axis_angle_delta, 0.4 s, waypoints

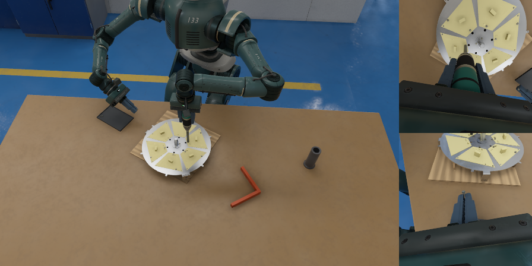R 422 -61 68, -7 83 -55, 95 22 22, 2. L 416 231 190, 0 1 -100, 42 -91 0, 36. Base. Camera 1065 728 1173, -50 -34 -80, -56 83 0

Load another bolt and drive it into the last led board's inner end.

right position: -1.8 3.7 1.1; rotation: 0.74 0.63 -0.25 23.1; gripper: 0.0
left position: 0.0 0.0 -0.3; rotation: -0.98 0.01 -0.21 0.2; gripper: 2.2
base: 0.0 0.0 0.0
